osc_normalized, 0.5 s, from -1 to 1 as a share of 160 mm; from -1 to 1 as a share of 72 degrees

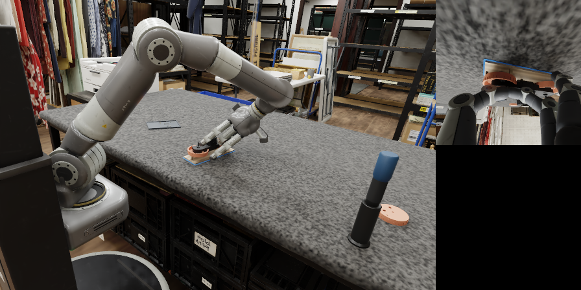R 520 -164 51, -6 65 -76, -100 -9 0, 0, tips 0 -11 158, 30 94 176, 0 7 160, -30 95 176. Base. Camera -236 -680 427, 75 53 -40, 60 -80 7

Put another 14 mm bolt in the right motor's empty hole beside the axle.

[-0.001, -0.003, -0.001, 0.061, 0.005, 0.000, 1.00, 0.000, 0.000, 0.000, 0.000, 0.000, 0.000, 0.000, 0.000, 0.000, 0.000, 0.000, 0.000, 0.000, 0.000, 0.000]
